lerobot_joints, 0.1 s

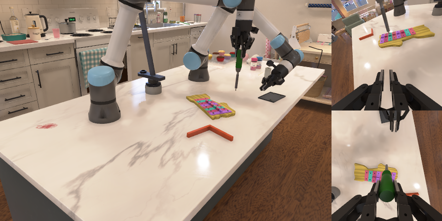R joints 38 21 74 95 89 -32, 482 86 287, 0 0 -100, 94 -34 0, 29. L joints -15 28 103 86 44 18, 576 243 95, -28 -82 -50, -85 45 -27, 12. Camera 979 -1115 516, -57 72 -39, 78 62 1
{"right_j1.pos": 38.3, "right_j2.pos": 21.2, "right_j3.pos": 73.5, "right_j4.pos": 94.9, "right_j5.pos": 89.5, "right_j6.pos": -31.7, "right_grip.pos": 34, "left_j1.pos": -15.4, "left_j2.pos": 27.9, "left_j3.pos": 102.6, "left_j4.pos": 86.2, "left_j5.pos": 44.1, "left_j6.pos": 18.1, "left_grip.pos": 14}

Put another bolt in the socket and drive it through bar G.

{"right_j1.pos": 37.9, "right_j2.pos": 14.6, "right_j3.pos": 83.1, "right_j4.pos": 97.5, "right_j5.pos": 89.6, "right_j6.pos": -32.0, "right_grip.pos": 0, "left_j1.pos": -14.5, "left_j2.pos": 26.1, "left_j3.pos": 102.8, "left_j4.pos": 90.8, "left_j5.pos": 48.7, "left_j6.pos": 16.1, "left_grip.pos": 14}
